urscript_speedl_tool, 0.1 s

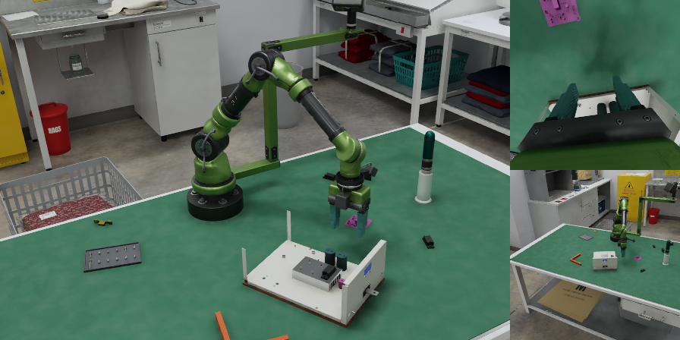R 206 829 1264, 0 100 0, 81 0 -59, 64. Camera 905, -2 46 89, 100 4 0

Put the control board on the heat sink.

speedl(in_tool([0.208, -0.045, 0.022, -0.01, -0.02, 0.09]), a=5)
rq_move(81)
